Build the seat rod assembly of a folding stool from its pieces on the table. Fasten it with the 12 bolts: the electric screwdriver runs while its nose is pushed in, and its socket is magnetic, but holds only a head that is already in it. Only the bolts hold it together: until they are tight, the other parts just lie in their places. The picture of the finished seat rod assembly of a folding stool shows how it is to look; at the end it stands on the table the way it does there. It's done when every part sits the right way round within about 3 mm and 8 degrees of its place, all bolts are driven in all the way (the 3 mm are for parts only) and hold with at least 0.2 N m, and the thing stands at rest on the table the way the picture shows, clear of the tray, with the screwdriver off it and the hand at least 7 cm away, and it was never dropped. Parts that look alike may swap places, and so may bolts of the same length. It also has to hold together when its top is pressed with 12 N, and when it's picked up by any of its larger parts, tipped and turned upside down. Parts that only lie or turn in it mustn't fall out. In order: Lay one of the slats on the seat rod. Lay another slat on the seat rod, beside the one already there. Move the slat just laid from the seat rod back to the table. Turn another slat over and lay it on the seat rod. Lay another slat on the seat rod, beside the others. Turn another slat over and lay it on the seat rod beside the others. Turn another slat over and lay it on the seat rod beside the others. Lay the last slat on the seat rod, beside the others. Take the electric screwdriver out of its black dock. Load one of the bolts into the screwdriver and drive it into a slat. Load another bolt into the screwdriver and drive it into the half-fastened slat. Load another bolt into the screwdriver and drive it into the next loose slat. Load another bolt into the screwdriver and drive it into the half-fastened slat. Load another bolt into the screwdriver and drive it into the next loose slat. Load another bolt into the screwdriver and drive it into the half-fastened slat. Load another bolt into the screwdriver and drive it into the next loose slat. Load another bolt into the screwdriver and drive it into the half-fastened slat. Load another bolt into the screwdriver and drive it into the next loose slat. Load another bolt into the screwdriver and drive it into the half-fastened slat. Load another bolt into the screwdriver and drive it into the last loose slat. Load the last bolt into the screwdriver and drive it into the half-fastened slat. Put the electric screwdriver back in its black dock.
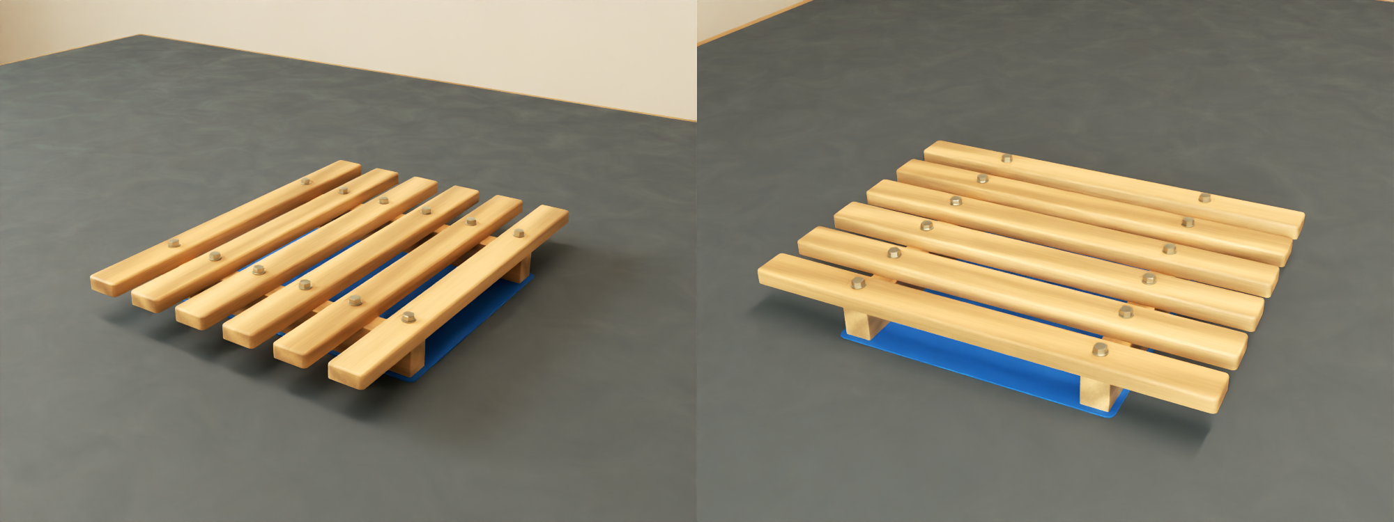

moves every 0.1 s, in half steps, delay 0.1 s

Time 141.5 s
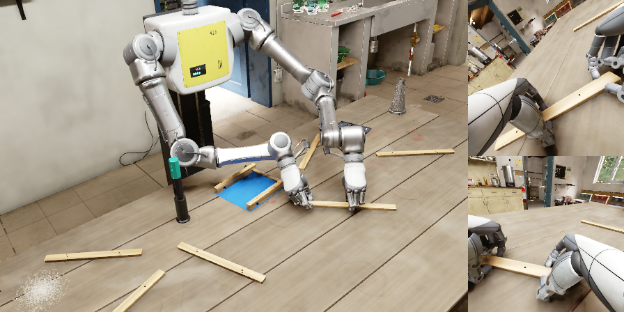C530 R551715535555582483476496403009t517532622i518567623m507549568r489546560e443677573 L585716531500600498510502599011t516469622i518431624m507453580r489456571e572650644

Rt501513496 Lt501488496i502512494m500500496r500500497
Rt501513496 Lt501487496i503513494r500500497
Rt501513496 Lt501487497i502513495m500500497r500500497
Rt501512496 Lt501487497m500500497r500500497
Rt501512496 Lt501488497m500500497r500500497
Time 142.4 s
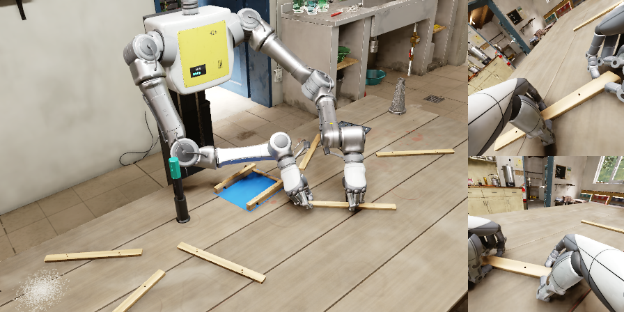C530 R551715535555582483476496403009t517532622i518567623m507549568r489546560e443677573 L585717531500600498510502599009t517467621i518432623m507453572r489456564e572650644

Rt501513496 Lt501487497m500499497
Rt501513496 Lt501487496r500499498
Rt501513496 Lt500488496r500499499
Rt501513496 Lt500488496m500499499
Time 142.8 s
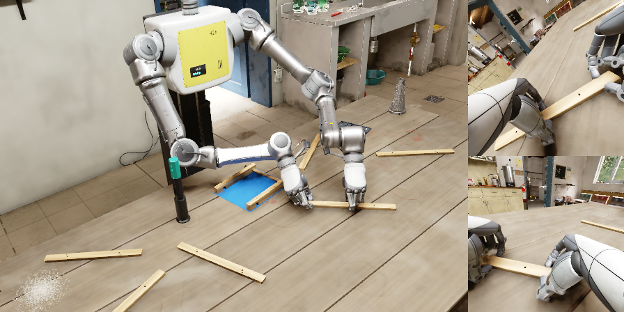C530 R551715535555582483476496403009t517532622i518567623m507549568r489546560e443677573 L585717531500600498510502599009t517467621i518432623m507452568r489454560e572650644

Rt501513496i502489496 Lt500488497
Rt501513496 Lt500487497
Rt501513496 Lt500487497
Rt501512495 Lt500488496
Rt501512495 Lt500488496
Rt501512496 Lt500488496
Rt501512496 Lt500487497
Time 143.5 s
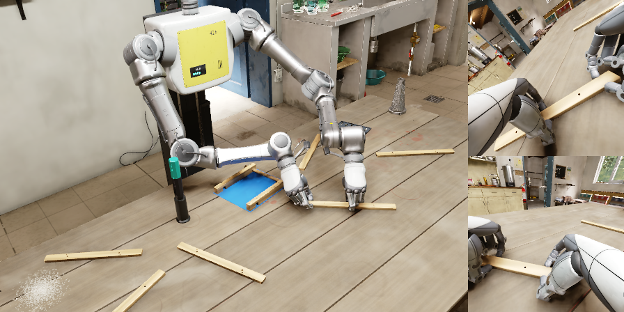C530 R551715535555582483476496403009t517532622i519568624m507549568r489546560e443677573 L585717531500600498510502599009t517467621i518432623m507451568r489454560e572650644

Rt501512496 Lt500487497
Rt501512496 Lt500488497
Rt501510497i501490496 Lt500488496
Rt500504499i500496499 Lt500488496
Rt500499500i500501500 Lt500487496
Lt500487497
Rt500499500 Lt500487497
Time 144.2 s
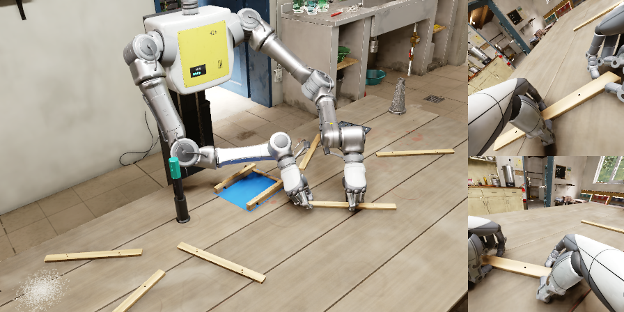C530 R551715535555582483476496403011t517531622i518569624m507549568r489546560e443677573 L585717531500600498510502599009t517467621i518432623m507451568r489454560e572650644

Rt500499500i500501500 Lt500488496
Rt500497500i500503500 Lt500488496
Rt499493500i499508500m500499503r500499503 Lt500488496
Rt499492500i499509499m500498507r500499506 Lt500487497
Rt499495500m500498508r500499507 Lt500487497
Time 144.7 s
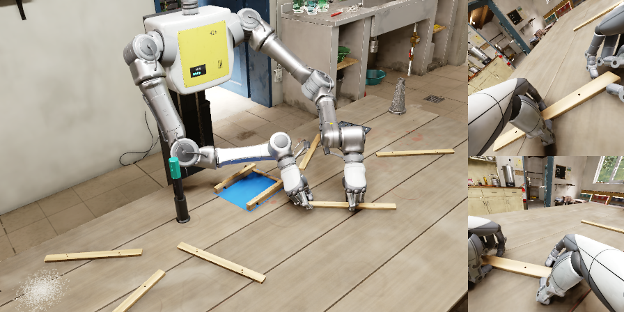C530 R551715535555582483476496403014t516529622i518571624m507549568r489546560e443677573 L585717531500600498510502599010t517467621i518432623m507451568r489454560e572650644

Rm500499508r500499506 Lt500487496
Ri499500500m500500505r500499505 Lt500488496
Rm500501504r500499504 Lt500488496
Lt500487496
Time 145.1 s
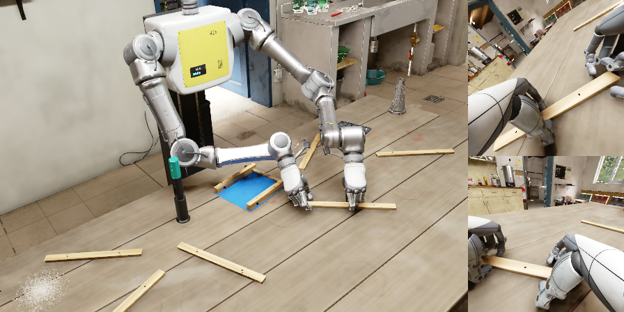C530 R551715535555582483476496403023t515523622i517579623m507546578r489544569e443677573 L585717531500600498510502599009t517467621i518432623m507451568r489454560e572650644

Lt500487496
R497490501 Lt500487496
R497480501 Lt500487497
R498464499 L496498502t500487496
